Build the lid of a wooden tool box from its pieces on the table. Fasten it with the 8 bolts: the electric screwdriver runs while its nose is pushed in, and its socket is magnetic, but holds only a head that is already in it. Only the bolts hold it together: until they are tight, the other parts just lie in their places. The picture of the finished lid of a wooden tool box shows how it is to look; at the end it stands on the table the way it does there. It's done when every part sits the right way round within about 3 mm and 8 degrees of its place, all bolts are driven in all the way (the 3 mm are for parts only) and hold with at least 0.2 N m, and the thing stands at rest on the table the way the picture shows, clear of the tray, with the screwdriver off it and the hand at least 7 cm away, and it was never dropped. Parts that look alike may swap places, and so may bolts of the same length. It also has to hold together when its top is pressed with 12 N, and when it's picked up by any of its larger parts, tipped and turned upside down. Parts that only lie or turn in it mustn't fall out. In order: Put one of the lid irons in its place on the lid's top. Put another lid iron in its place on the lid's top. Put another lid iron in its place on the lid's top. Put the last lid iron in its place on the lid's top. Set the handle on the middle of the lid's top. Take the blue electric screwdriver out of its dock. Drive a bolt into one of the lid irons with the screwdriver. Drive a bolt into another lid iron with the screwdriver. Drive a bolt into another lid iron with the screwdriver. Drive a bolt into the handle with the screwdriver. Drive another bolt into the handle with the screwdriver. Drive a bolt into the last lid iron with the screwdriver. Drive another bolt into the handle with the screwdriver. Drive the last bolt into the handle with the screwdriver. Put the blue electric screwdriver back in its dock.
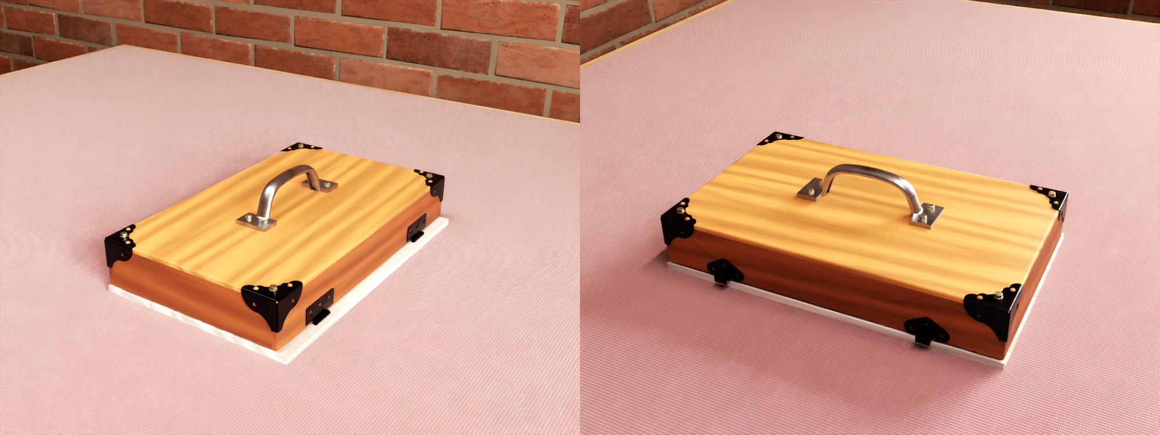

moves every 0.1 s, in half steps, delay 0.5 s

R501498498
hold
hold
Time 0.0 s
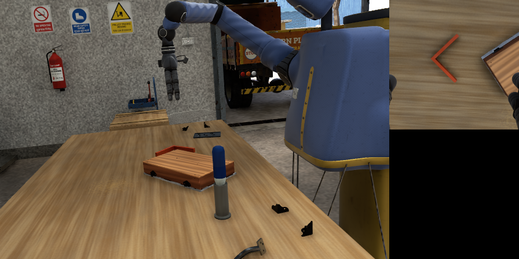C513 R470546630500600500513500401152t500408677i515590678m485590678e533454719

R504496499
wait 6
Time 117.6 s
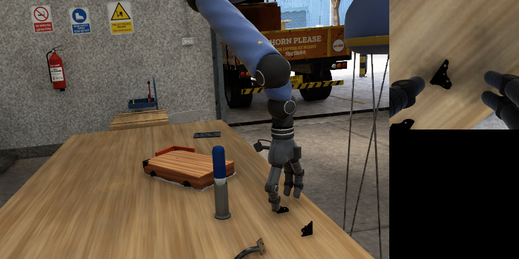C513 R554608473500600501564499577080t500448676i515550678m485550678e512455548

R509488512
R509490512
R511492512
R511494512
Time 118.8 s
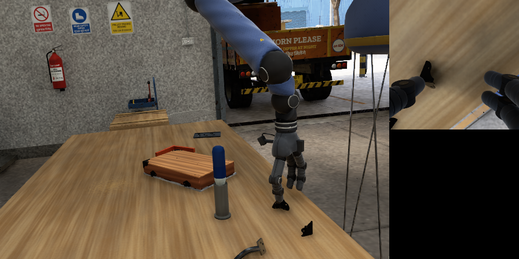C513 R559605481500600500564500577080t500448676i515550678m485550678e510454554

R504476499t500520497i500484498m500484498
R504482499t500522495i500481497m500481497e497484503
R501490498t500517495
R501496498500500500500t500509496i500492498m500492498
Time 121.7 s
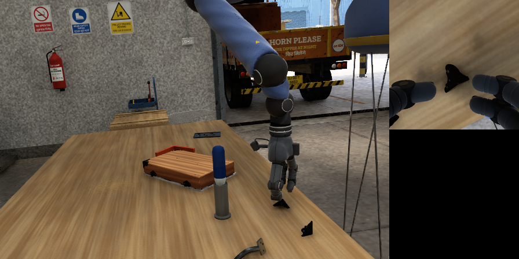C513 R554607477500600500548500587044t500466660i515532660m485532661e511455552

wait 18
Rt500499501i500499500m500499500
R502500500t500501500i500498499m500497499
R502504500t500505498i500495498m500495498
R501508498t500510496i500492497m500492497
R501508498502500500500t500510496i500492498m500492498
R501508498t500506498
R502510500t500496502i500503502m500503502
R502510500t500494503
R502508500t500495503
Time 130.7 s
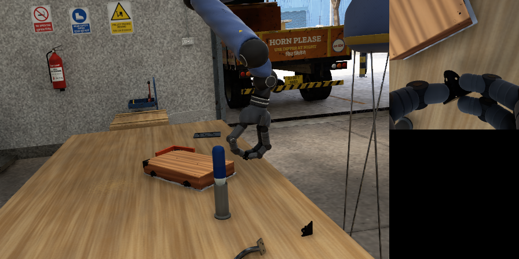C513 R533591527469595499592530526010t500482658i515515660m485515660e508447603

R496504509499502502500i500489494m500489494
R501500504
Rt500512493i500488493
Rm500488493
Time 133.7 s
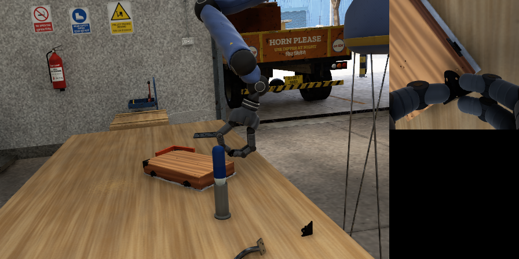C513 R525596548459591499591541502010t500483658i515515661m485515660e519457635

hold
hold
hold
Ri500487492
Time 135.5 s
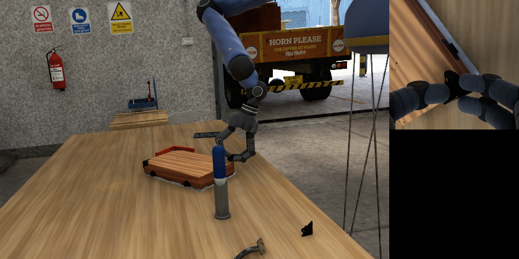C513 R524600549460591497591540503010t500483658i515515661m485515660e521459638

R504504499500502500500
R502506500
R501506498498502500500
R501506498498502500500
R502504500
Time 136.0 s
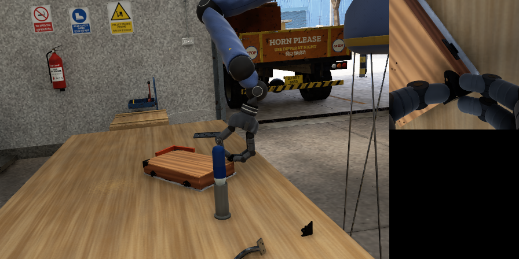C513 R524600549460591497591540503010t500483658i515515661m485515660e521459638

R502502500
R502502500
R503502497
R503502497
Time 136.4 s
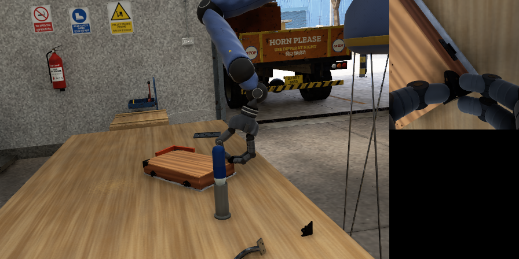C513 R524602549460591497591540501010t500483658i515515661m485515660e521461638

R502496500
R502496500
hold
hold
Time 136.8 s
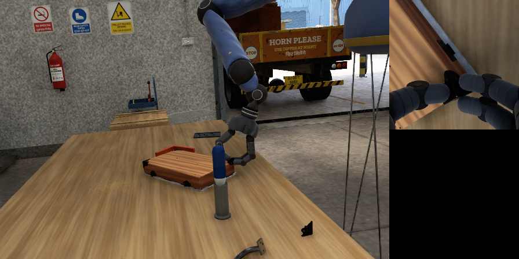C513 R524604549460591497591540501010t500483658i515515661m485515660e522462638

hold
hold
Rt500509496i500490494m500489493
R501496498t500503499i500496498m500496498
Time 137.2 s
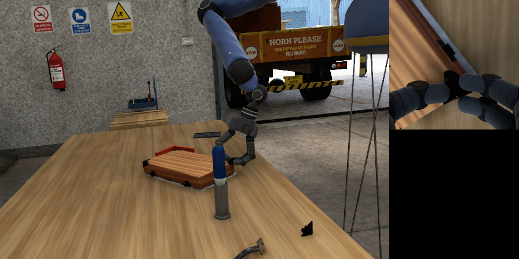C513 R524604549460591497591540501010t500483658i515515661m485515660e522462638

Rt500499500i500501500m500501500
R500496498t500498500i500502500m500502500
R498496499t500499500i500501500m500501500
R496496499t500498500i500502500m500502500
R496498499t500497500i500503500m500503500
R496500499500502500500t500490501i500512500m500512500
R493500497t500498500i500506499m500506499
R495500497t500491501i500513499m500513499
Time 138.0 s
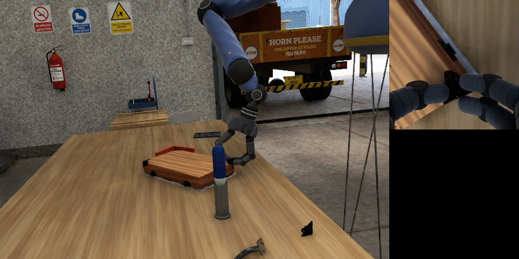C513 R524603549460591497591540501012t500482658i515516661m485516660e522462638

R496500499t500498500i500503499m500502499
R496500499t500490502i500507500m500507500
R496500499t500493501
Rt500495500
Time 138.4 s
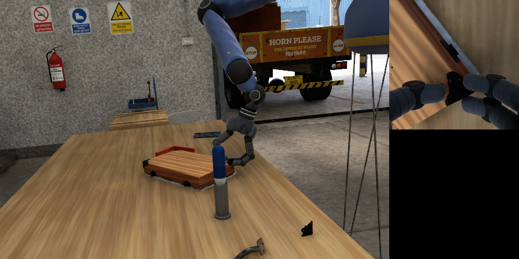C513 R522604549460592498592540500024t500476658i515523661m485523661e522461639

Rt500498499
hold
hold
hold
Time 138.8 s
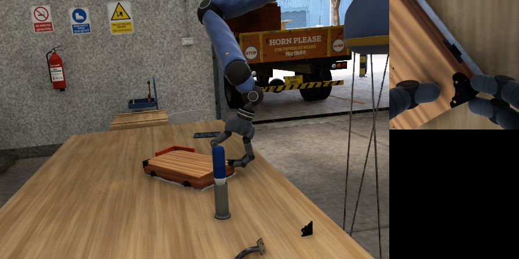C513 R521604548460592498592540500038t500470659i515530660m485530660e522461639

R504498499
R506498499
R508496498
R506490499
R504484499
R500484500
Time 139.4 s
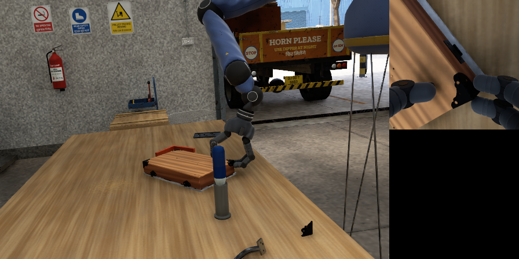C513 R520605548460592497592540500044t500466659i515532660m485533660e522462639

R498488499
R497494497
R495496497
R496496499
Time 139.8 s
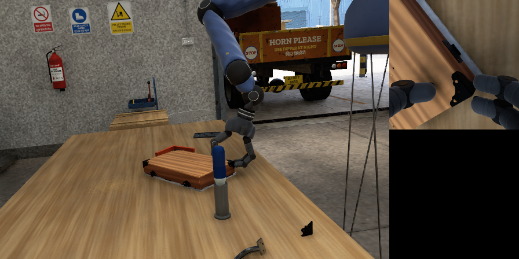C513 R521604549460591498592540500044t500466659i515532660m485533660e522462639

R496496499
hold
hold
R506496499
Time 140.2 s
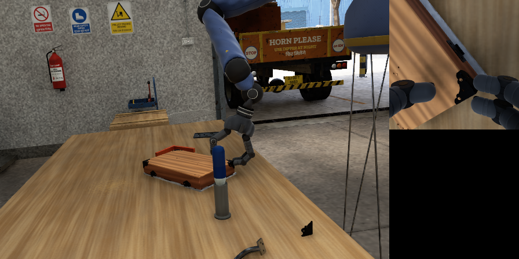C513 R520602548460592497592540500044t500466659i515532660m485533660e522460639

R510490498i500498500
R512476499
R514464499i500499500e499480506
R512462499
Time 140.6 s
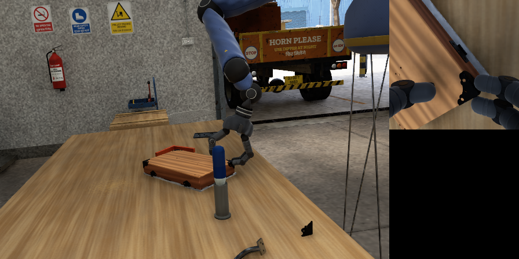C513 R519602549460592498592540500045t500466659i515534660m485533660e522460639

R508468500
R504482499
hold
hold
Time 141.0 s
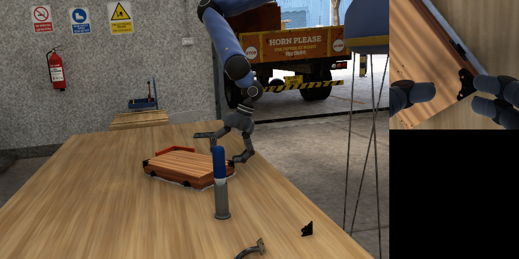C513 R521599548460591497592540500044t500466659i515532660m485533660e522459640

hold
hold
hold
hold
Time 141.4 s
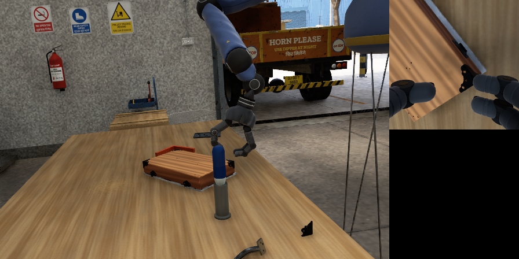C513 R522594549460591497592540500044t500466659i515532660m485533660e521456640

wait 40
R503492495
R506486488
R512476473501500498500
R520466454501500496500e475488453
R529456432501500494500i500501500
R537450411502500489500e460482400
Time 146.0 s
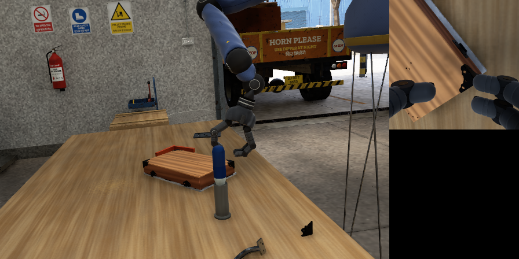C513 R522594549460592498592540500044t500466659i515532660m485533660e521456640

R541450394503500487500
R542456388503500487500e464482373
R545462383503500485500t500499500i500501500m500501500
R547466382503500485500
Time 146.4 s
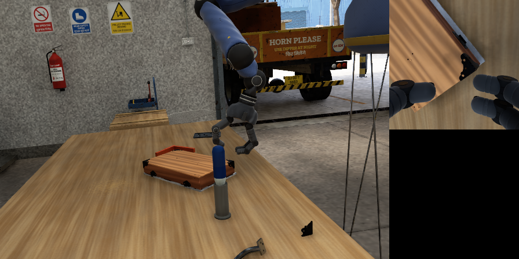C513 R524590543461592497592539500044t500466659i515532660m485533660e518455634

R547470382503500485500e485492382
R545472383501500485500
R543476385501500485500e496486394
R544480387501500485500e500462383
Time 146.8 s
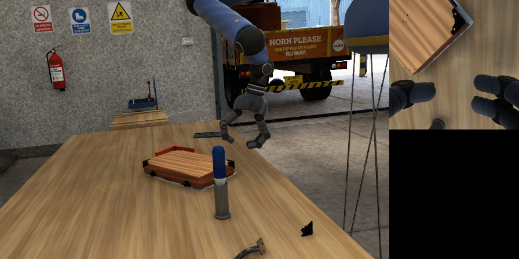C513 R532580523469595498595531501044t500466659i515533660m485533660e510451609

R544482387501500485500e504458386
R543486385501500485500e511456387
R543490385501500485500e517474396
R543494385499500486500
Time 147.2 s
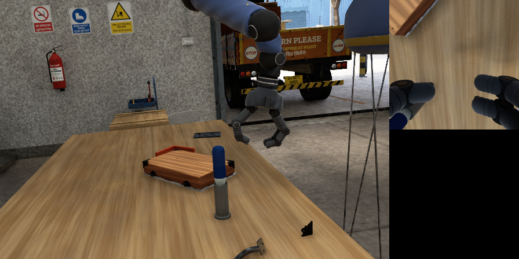C513 R542574498480598499598520501046t500465659i515534660m485534660e507449583

R541500394499500488500
R536510416500500492500e522522433
R526508434499500494500
R517506459
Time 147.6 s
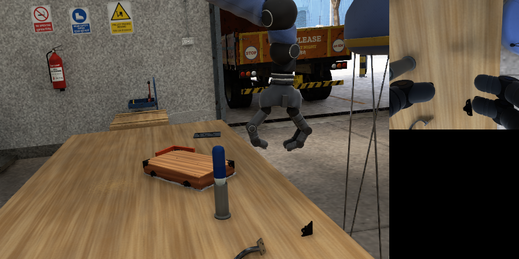C513 R551571473490600500600510501046t500465659i515534660m485534660e508441555

R510506479
hold
hold
R502498500
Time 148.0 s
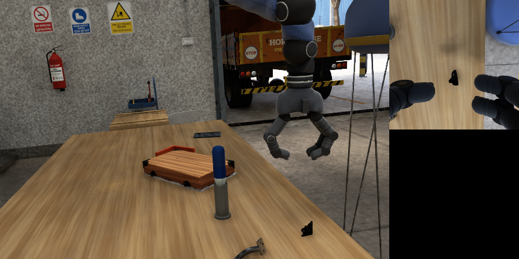C513 R560572451499600501600501501046t500465659i515534660m485534660e513442536

hold
hold
hold
hold
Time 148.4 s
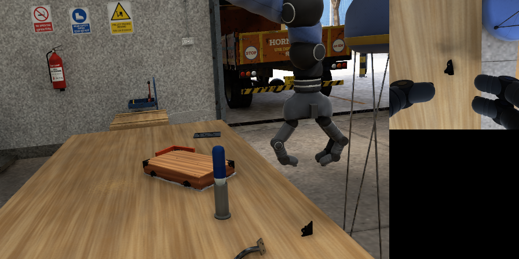C513 R562573445500600500600500501046t500465659i515534660m485534660e515444532

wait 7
R503502497500496500500t500497503i500503503m500503503
R503508495500486500500
R500518492500472500500t500495507i500504508m500504509
R499526488500456500500t500494509i500504507m500503507
R499534486500438500500t500494508i500507510m500507510e509498475
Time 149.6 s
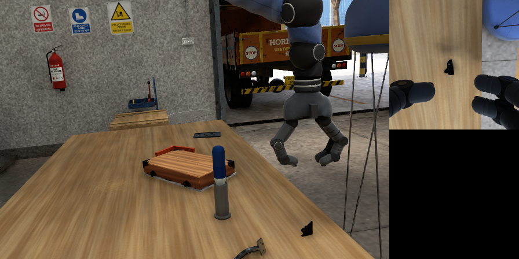C513 R562573445500600500600500501046t500465659i515534660m485534660e515444532

R499540486500426500500t500493511i500505509m500505509
R499540486498418500500t500497506i500505508m500506508
R499538488498414500500t500494505i500507505m500507505
R500540492498416500500e513490468
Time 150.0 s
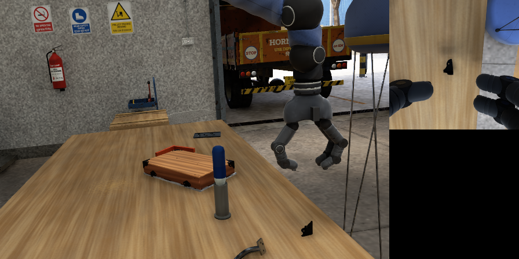C513 R562576444500600500599500512053t500462662i515537664m485537664e516445531

R501542494500422500500
R500540492498434500500t500498500
R501536494498446500500
R501528498500462500500
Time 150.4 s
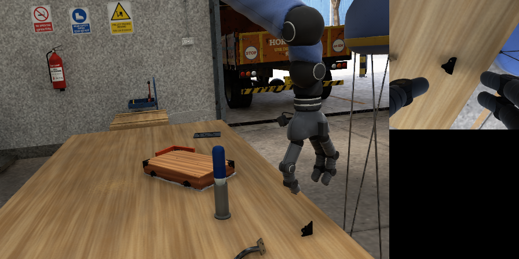C513 R561584441501600501580499560069t500453675i515545676m485545676e518444525

R501518498500476500500e503518497
R502510500498488500500
hold
R500498500
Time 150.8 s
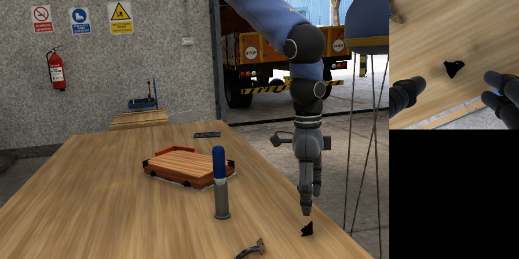C513 R561594440501600501533499594078t500449677i515550678m485550678e521443518

hold
hold
hold
hold
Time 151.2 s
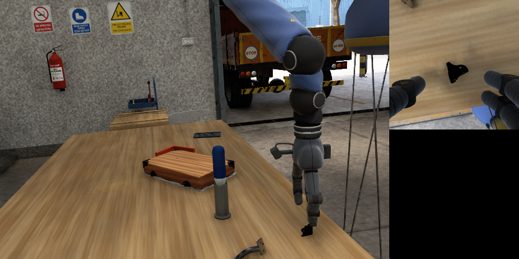C513 R560599439501600500513500599079t500449676i515550678m485550678e522445516

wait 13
R509500504
R518502514
R526506525
R534510533
R537514535
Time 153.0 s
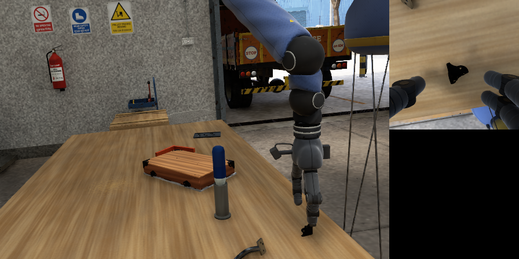C513 R560599439501600500513500599079t500449676i515550678m485550678e522445516

R530516530
R519520520
R506522509e501536512
R499520502e500540518
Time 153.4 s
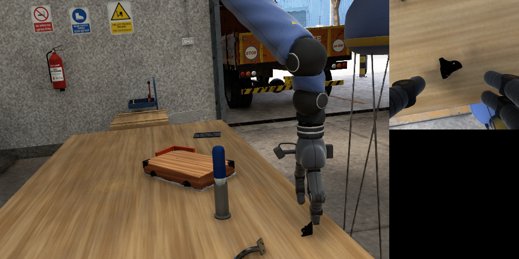C513 R564600443500600500513500599079t500449676i515550678m485550678e522446518

R492512502e497536521
R489504505
R487496505
R486488503
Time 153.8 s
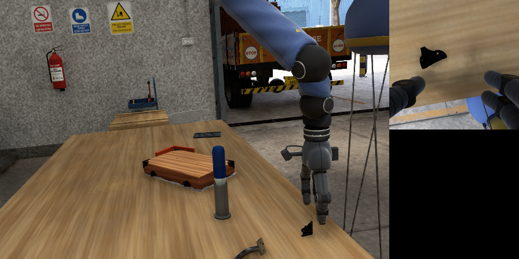C513 R569604449500600500513500599079t500449676i515550678m485550678e521450520

R489490505
R488490503
R486492503
R486494503
